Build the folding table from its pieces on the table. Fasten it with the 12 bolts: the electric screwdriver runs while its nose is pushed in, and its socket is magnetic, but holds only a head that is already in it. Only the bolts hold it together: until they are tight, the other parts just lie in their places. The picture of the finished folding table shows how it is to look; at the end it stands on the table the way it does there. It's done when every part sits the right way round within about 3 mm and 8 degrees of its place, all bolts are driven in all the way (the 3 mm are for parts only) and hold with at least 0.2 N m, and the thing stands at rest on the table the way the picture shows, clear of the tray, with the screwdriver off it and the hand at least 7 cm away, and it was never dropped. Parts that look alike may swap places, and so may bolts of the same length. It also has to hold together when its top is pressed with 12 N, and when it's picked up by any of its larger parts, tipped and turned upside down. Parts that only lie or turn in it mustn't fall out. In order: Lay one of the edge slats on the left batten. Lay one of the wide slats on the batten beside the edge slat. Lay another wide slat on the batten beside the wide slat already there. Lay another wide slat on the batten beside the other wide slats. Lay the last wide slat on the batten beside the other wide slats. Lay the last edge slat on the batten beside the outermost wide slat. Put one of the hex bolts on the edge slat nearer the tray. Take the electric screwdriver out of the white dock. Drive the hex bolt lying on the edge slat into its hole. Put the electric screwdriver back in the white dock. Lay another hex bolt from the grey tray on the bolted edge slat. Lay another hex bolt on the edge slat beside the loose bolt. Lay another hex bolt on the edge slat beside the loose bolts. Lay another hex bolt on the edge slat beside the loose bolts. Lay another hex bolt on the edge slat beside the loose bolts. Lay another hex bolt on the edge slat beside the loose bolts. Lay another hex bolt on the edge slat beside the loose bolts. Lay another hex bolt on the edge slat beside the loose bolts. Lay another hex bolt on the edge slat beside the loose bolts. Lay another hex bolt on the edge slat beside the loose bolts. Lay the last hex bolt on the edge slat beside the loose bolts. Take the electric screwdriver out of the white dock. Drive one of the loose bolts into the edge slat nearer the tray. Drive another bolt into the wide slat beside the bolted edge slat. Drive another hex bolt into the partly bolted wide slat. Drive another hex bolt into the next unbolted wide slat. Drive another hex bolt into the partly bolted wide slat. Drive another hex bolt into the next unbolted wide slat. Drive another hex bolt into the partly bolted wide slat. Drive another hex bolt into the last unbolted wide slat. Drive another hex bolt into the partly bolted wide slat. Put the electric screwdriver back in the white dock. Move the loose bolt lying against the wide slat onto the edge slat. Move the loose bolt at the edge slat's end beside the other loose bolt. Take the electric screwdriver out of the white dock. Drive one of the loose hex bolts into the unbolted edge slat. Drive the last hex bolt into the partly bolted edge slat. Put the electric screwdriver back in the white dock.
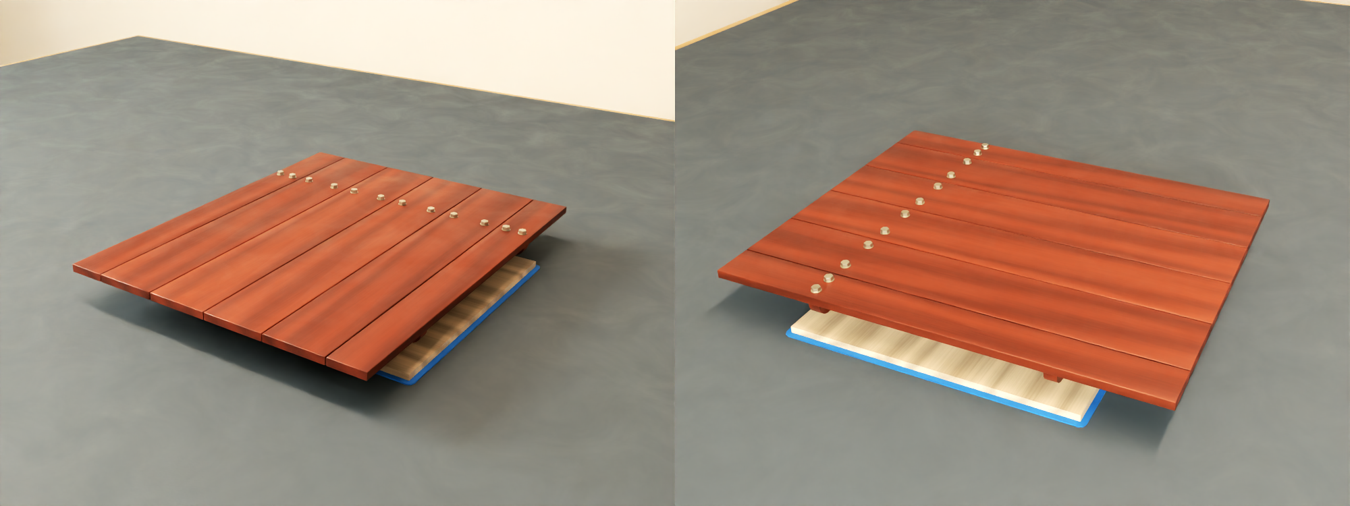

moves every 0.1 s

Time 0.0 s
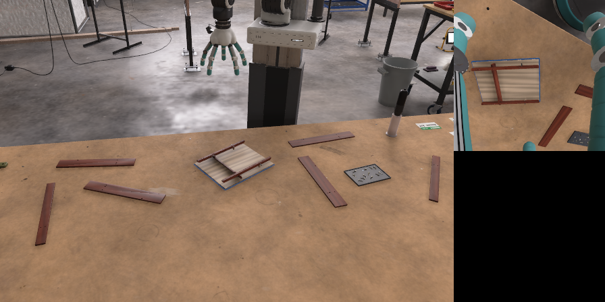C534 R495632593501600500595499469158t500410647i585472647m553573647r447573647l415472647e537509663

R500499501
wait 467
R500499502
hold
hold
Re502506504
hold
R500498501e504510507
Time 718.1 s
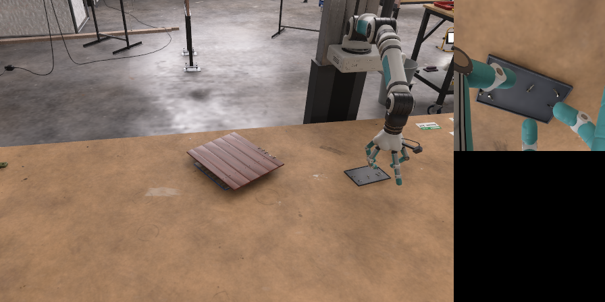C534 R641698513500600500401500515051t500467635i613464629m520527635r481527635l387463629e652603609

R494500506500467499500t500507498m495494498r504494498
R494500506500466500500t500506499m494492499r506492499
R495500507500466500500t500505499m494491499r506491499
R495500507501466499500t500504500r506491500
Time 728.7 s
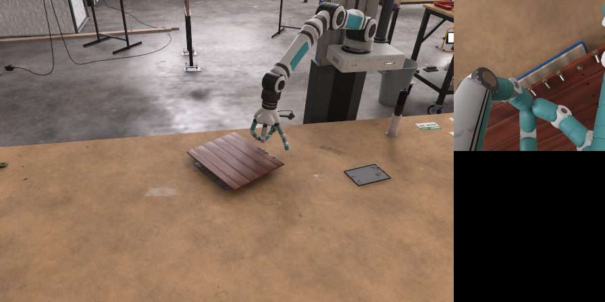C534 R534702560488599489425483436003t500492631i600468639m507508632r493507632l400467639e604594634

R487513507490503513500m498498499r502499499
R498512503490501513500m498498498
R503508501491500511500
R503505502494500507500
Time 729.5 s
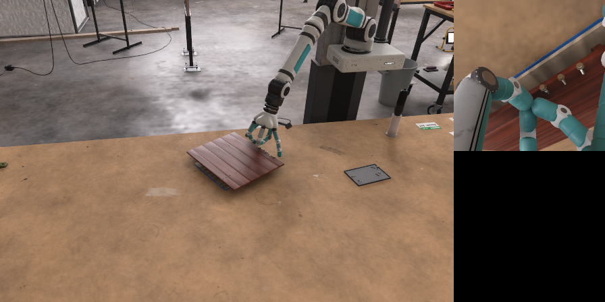C534 R530708562468591474428459443002t500492630i600468639m507507632r493507632l400468639e606588636

hold
hold
hold
R500501501m497499499
R500505501
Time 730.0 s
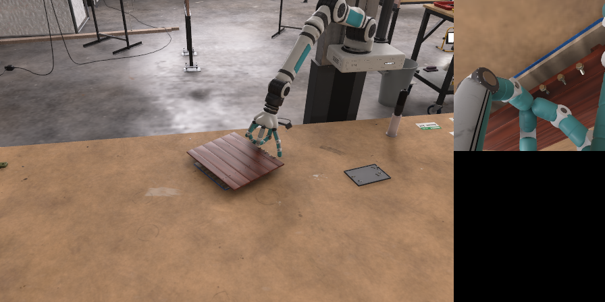C534 R530708562468591474428459443002t500492631i600468639m507507632r493507632l400468639e606588636

R500506500
R499505499
R498502499
R497502498t500501499m498501500
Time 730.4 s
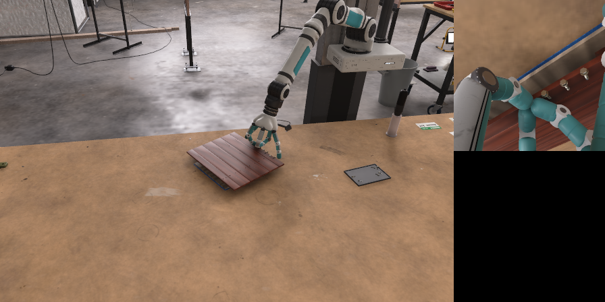C534 R530710562468591474428459443002t500492631i600468639m507506631r493506631l400468639e605590636

R497502498r503501500
hold
hold
Rt500502499
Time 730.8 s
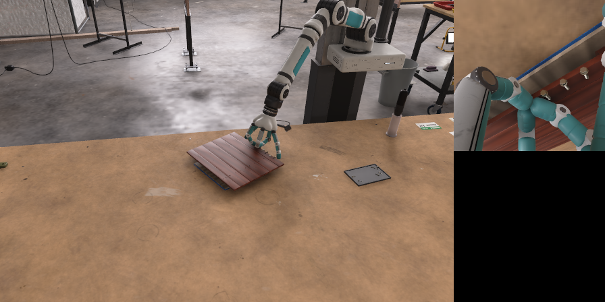C534 R529710562468591474428459443001t500492630i600468639m507505630r493505630l400468639e605590636

hold
hold
Ri499500501r503503501l501500501
Ri497501502m498503502l503501502
Rt500501500i499500501m499502501r501501501l501500501
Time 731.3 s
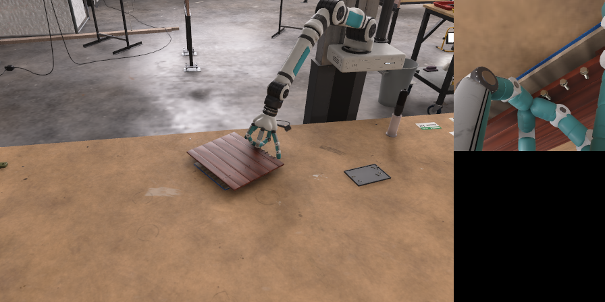C534 R529710562468591474428459443001t500492630i599468640m507505630r493505630l401468640e605590636

Rt500500501i501500499m500499500r500499500l499500499
R497502498t500499500m500501500r500501500
Rm501501500r499501500
R498501499m500501501r500501501
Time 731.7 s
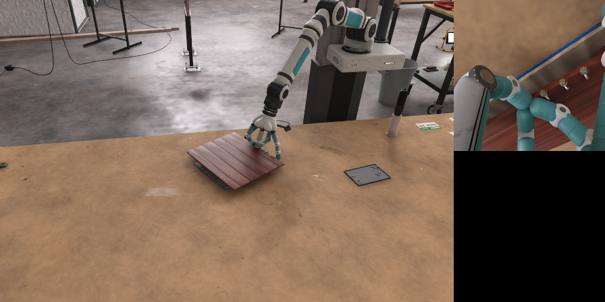C534 R529711561468591474428459443002t500490630i600468639m507504629r493504629l401468640e605591636

Rm501502502r499502502
R499500499t500497500m503506502r497506502
R500500500t500493501i505498497m504510503r496510503l495498496
R500498500t500492502i508497495m505512504r496512504l491497493
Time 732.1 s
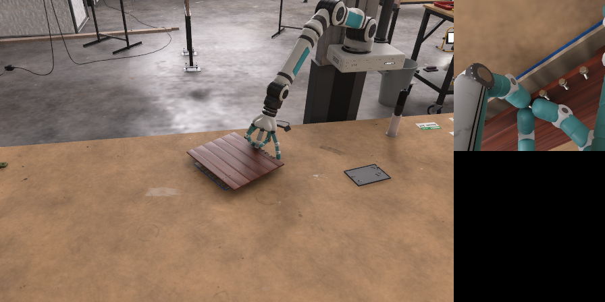C534 R529711561468591474428459443009t500486630i601467638m509508630r491508629l399467639e605591635

R501495501t500494502i509497493m503510504r497510504l491497493
R500490501t500499501i507498494m501505502l493498495
R498487502m499499501r500500501l495498496
R497486502m499497500r501498500
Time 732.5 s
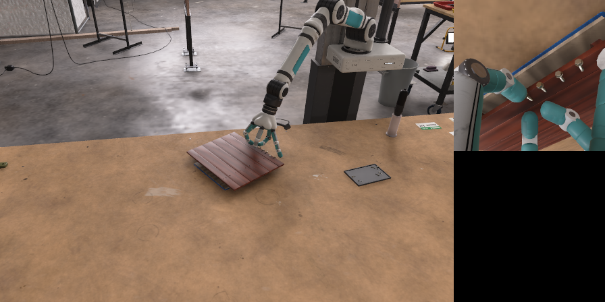C534 R528708561468591474428459443023t500482632i609465633m511517633r488517633l389464631e605589636

R496486502
R497489502i504498496l499500499
R499494501
Rr500499500
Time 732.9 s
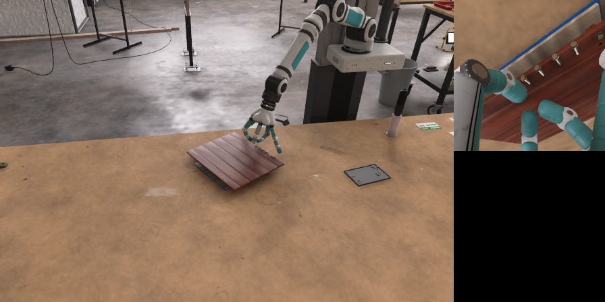C534 R527704561468591474428459443020t500482632i610464632m510514633r489515633l388463630e605587637

R501498501i503499497
hold
hold
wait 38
R501498500t500501501m499499500r501499500
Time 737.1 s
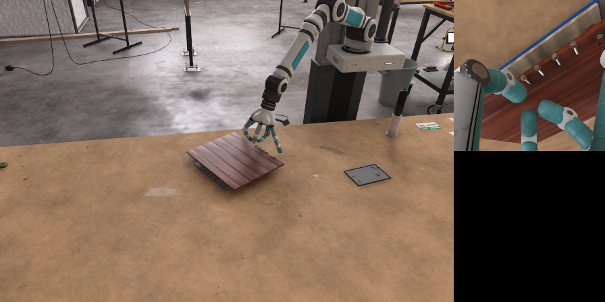C534 R527704562468591474428459443019t500482632i611464631m510514633r489514633l387463629e605587637

R503493499t500501499i502500498m499499499r501499499
R507487498500502499500t500504498i500501500m497496498r503497498l503501503
R521488495499507497500t500501500i503499497m500499500r501499500l499500500
R536494491498512494500
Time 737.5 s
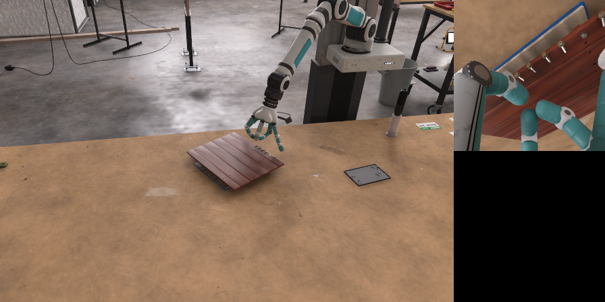C534 R531700560469592475425460447013t500485631i609465633m509512632r491512632l388464630e607584637

R545498487498515493500i504498496m501501501
R547499485498516492500
R548499484498516492500
R547499485498517492500
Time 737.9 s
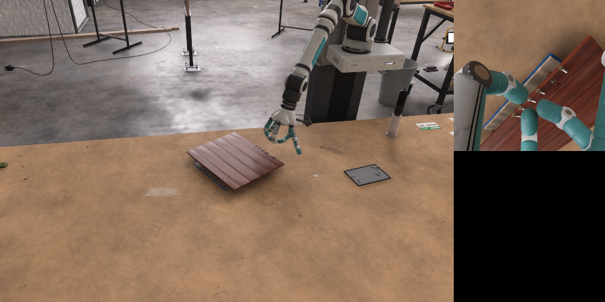C534 R550700554474594478411468467015t500484632i612464630m510512633r491513632l388464630e616580633

R548499486498517492500
R548498485499517492500
R549499485499517492500
R549499484499517493500
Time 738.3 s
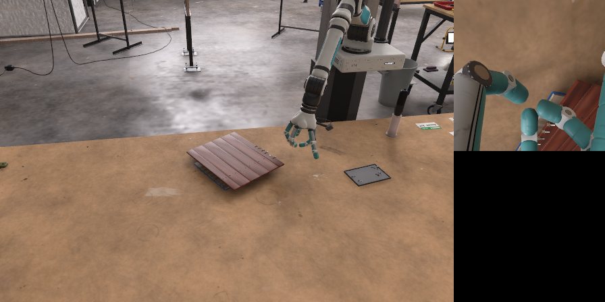C534 R571700547480596483403478491015t500484632i612464630m510512633r491513632l388464630e624578629

R549499485500517493500
R548499486500517493500
R548499486500517493500
R548499486500517493500
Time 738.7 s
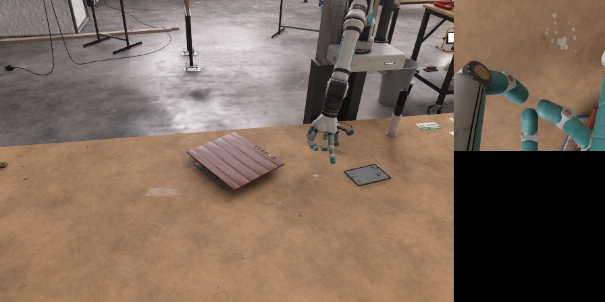C534 R592700541486598487402488517015t500484632i612464630m510512633r491513632l388464630e632578625

R548499486500517494500
R547498486501517494500
R548498485501517494500
R549499485501517494500
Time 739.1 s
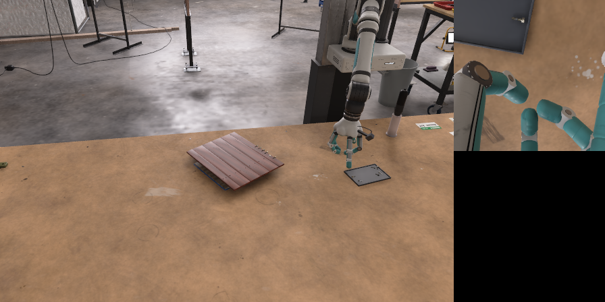C534 R613700535492599491409496541015t500484632i612464630m510512633r491513632l388464630e641580621

R549499484501518494500
R548499485502518494500
R548499485502517495500
R547500485502517495500
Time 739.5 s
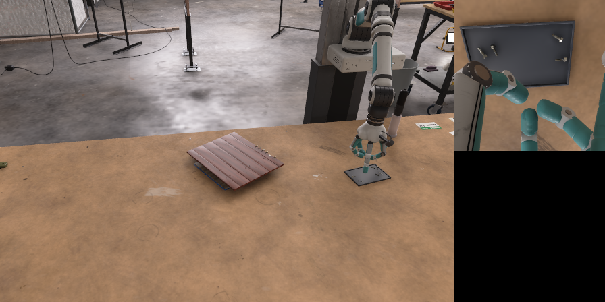C534 R634700528498600495422501563015t500484632i612464630m510512633r491513632l388464630e649584617

R539510488502514496500
R527521491502510497500
R514525496501506498500
R504521499
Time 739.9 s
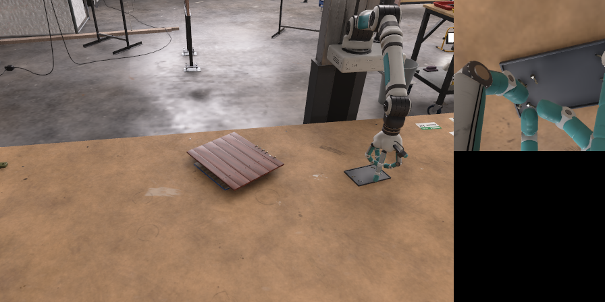C534 R646708524501600499434502575015t500484632i612464630m510512633r491513632l388464630e654593612

R499511501
hold
hold
hold
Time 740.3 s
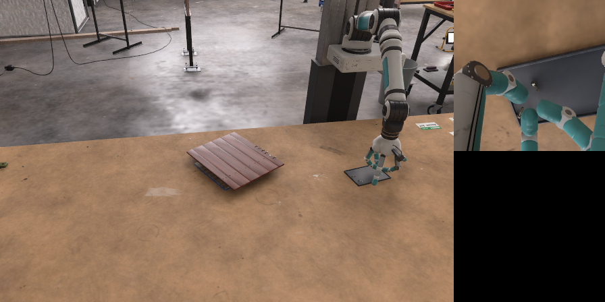C534 R646711524502600498434502575015t500484632i612464630m510512633r491513632l388464630e654595612

hold
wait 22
R499496501500498500500t500496500m502503500r498503500
R499491501500495500500t500493500m504506500r496506500
R498490501499488500500t500490500m506508500r494508500
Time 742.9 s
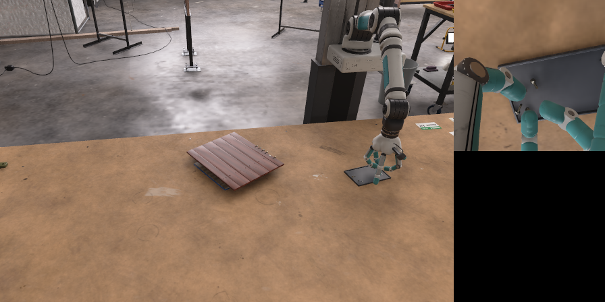C534 R646709524502600498430502571025t500479632i612464630m512516632r488516632l388464630e654594612

R496494501499478499500t500490500m506509500r493509500
R495498501500470499500t500489502m507510502r493510502
R494500500500467499500t500491504m506509505r493509505
R494500500499466499500
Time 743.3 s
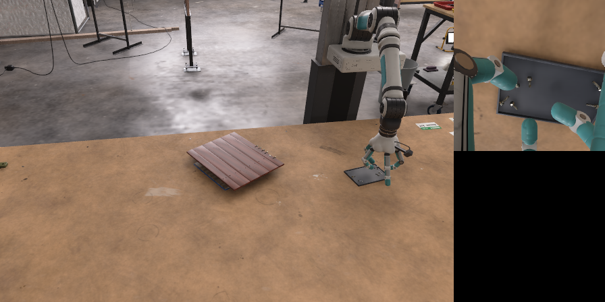C534 R644708524504600499406504535051t500466635i612464630m520527636r480527636l388464630e652593612

R494499501499465500500r498503503
R495499501499465500500
R495499500499466499500
R494499500499466499500
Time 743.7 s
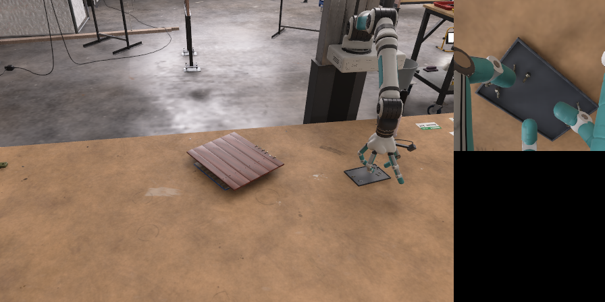C534 R642708523505600499401505484055t500465637i612464630m521529637r479529637l388464630e651594612

R494499500499465499500t500499501
R494499500499465499500
R495499501499466499500
R495499501498466499500
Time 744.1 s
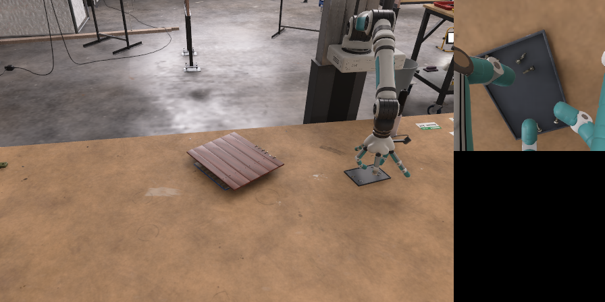C534 R640708523506600500422505438055t500464637i612464630m521529637r479529637l388464630e649596612

R495499500498465499500
R494499500498465499500
R494500500498466499500
R494500501498466499500
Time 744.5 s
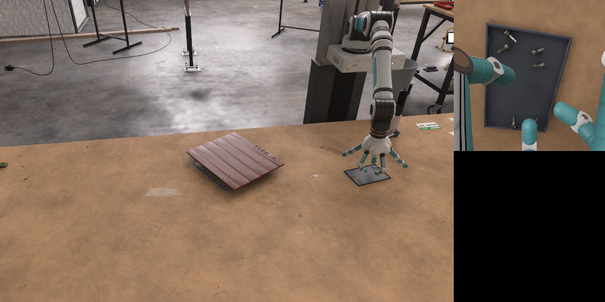C534 R637708523508600500462503407055t500464637i612464630m521529637r479529637l388464630e648597611

R494499501498466499500
R494498500497466499500
R495499500497465498500
R495500501498465498500
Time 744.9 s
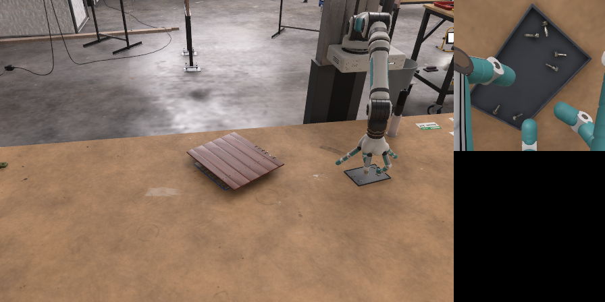C534 R635708523510600501513499401055t500464637i612464630m521529637r479529637l388464630e646598611

R495499501498466499500
R495499501497466499500
R494499500496466498500
R494499500497466498500
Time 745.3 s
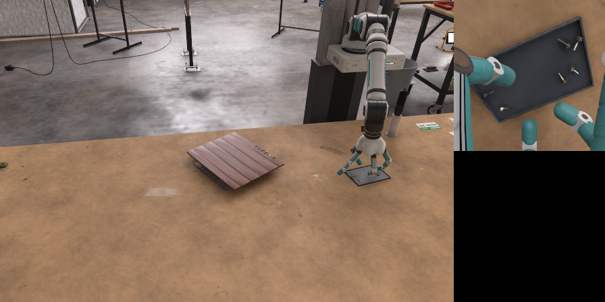C534 R632708523511599501559494420055t500464637i612464630m521529637r479529637l388464630e645600611

R494499500497465499500
R495499501496465499500
R495499501496466498500
R495499500496466498500
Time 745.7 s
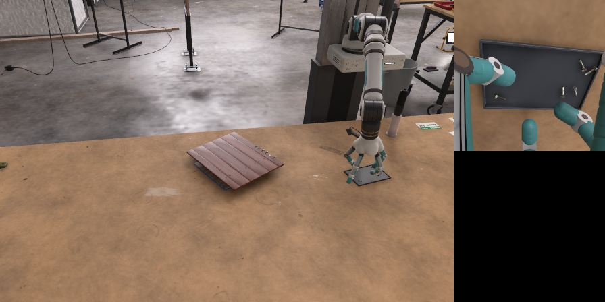C534 R630708522512599502591489459055t500464637i612464630m521529637r479529637l388464630e643602611

R494500500496466498500
R494499500496467498500
R494498500496468498500
R496498500497472499500
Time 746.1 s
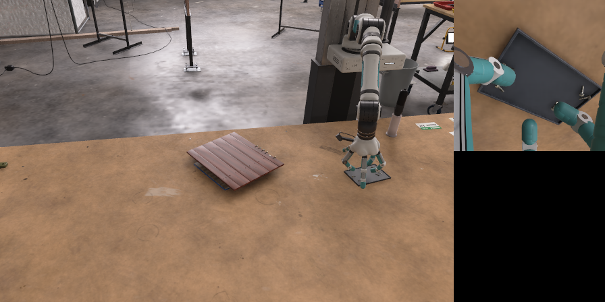C534 R628708522514599502599486507055t500464637i612464630m521529637r479529637l388464630e641604611

R497500500498479499500
R498500501498487499500
hold
R500498501
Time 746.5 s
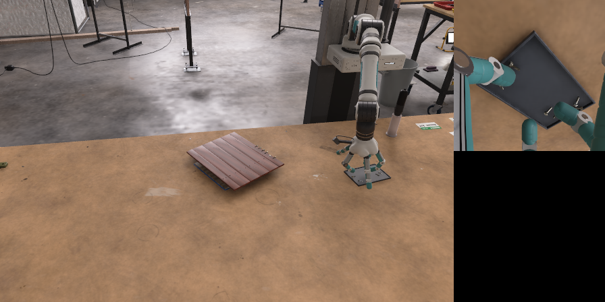C534 R627709522515599503596485523055t500464637i612464630m521529637r479529637l388464630e641605611

hold
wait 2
R500502501
R501508501
R501511501
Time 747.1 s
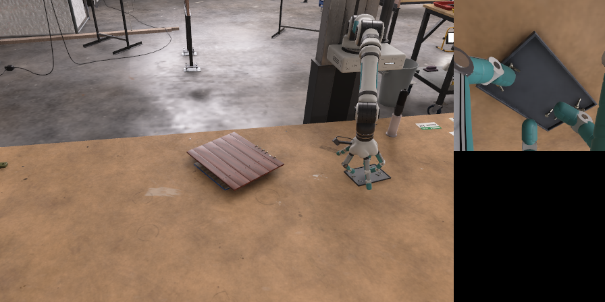C534 R627710522515599503596485523055t500464637i612464630m521529637r479529637l388464630e641606611

R500508501
R500505502
R500503502
hold
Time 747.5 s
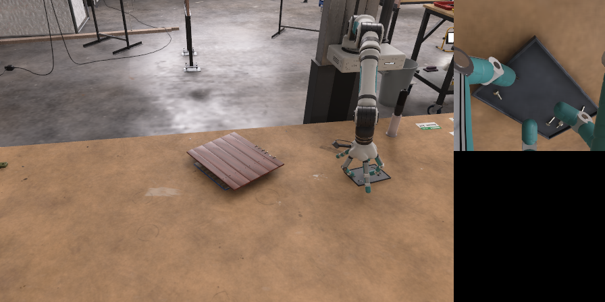C534 R627713522515599503596485523055t500464637i612464630m521529637r479529637l388464630e641608610

R500501501
R501501501
hold
R502500502
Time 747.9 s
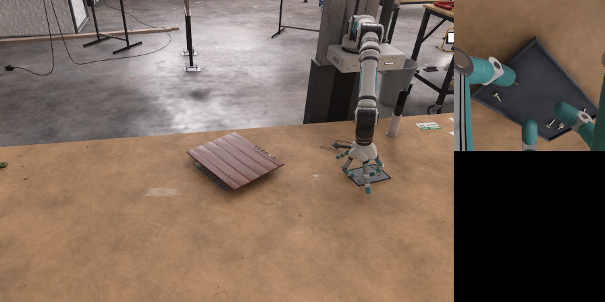C534 R627714522515599503596485523055t500464637i612464630m521529637r479529637l388464630e641608610

R502500502
R503500502
R505500502
R506499502
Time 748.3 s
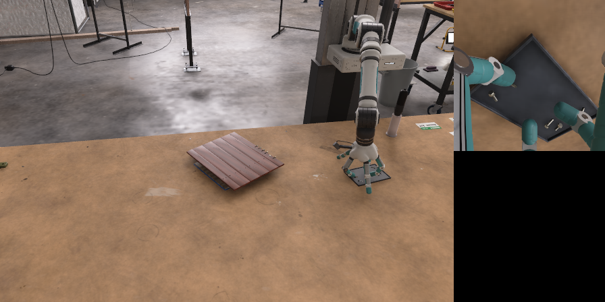C534 R629715522515599503596485523055t500464637i612464630m521529637r479529637l388464630e641608610

R506499502
R506499502
R506499502
R504496502
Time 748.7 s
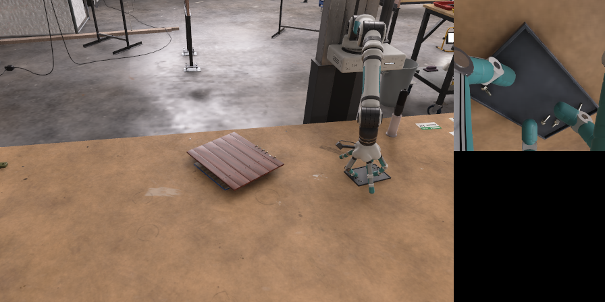C534 R631715523514599503596485523055t500464637i612464630m521529637r479529637l388464630e643606610

R501491501
R496484502500500501500t500497503m502503503r498502503
R489476504500500503500t500493508m504506508r496505508
R480472506499500505500r496505507
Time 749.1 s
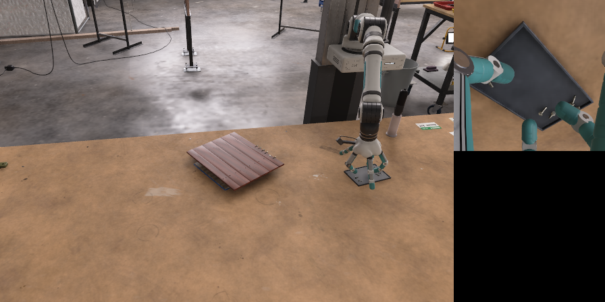C534 R630709523512599503597487523063t500461641i612464630m523532641r477532641l388464630e643601611

R471470507498500507500
R469474508498500508500
R476481507499500507500
R485489504500500505500
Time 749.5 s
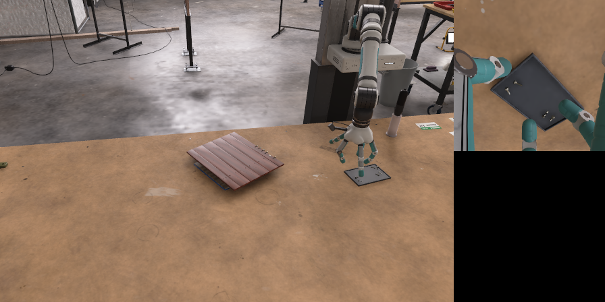C534 R618699526503600500597498523070t500457645i612464630m525535645r475535645l388464630e640592615

R493495502500500502500
hold
hold
hold
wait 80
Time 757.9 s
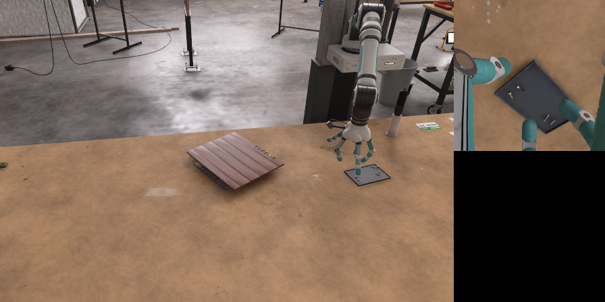C534 R616698526501600500597499523070t500457645i612464630m525535645r475535645l388464630e640591615

R501499501500502500500t500503497i501500499m499497497r502497497
R503499501500507500500t500505494m497496494r503496494
R506499500500514500500t500507492m496494492r504494492
R508500500500523500500t500508491m495493491r505493491
